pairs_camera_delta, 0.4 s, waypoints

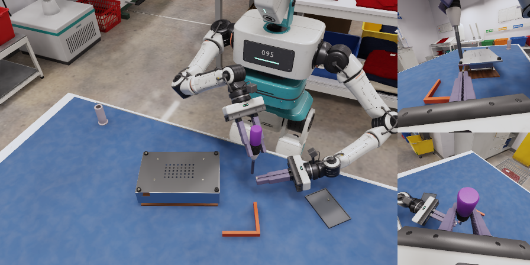R 187 60 1113, 28 96 1, -94 28 -21, 36. L 220 173 1244, -98 20 8, -8 -69 71, 2. Base. Camera 1111, -5 -71 -70

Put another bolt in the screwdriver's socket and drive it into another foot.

R: position x=+21 y=+8 z=+10 rotation rx=-0.1 ry=+0.0 rz=-0.4 grip=-36 | L: position x=+0 y=+0 z=+0 grip=-2 | base forward=+0 left=+0 turn_left=+0.0
